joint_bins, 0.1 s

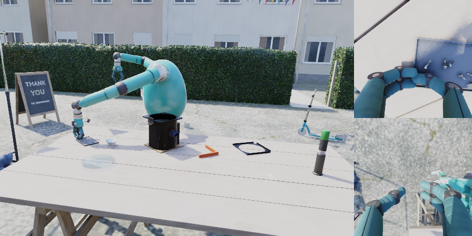R joints 66 90 -45 107 101 -98 -131, 395 -389 297, 0 0 -100, -97 23 0, 30, tips 0 -24 145, 12 23 147, -12 23 146. L joints 64 52 -70 38 -89 69 127, 546 470 2, 1 0 -100, -64 77 0, 0, tips 0 7 127, 12 -1 126, -12 -1 126. Torso joints 489. Base. Camera 61 2084 587, -10 -96 -26, -99 10 3

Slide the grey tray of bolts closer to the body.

128 128 128 128 128 128 128 60 128 128 128 128 128 128 128 128 128 128 128 128 128 128 128 128 0 128 128 128 128 128 128 128 128 128 128 128 128 128
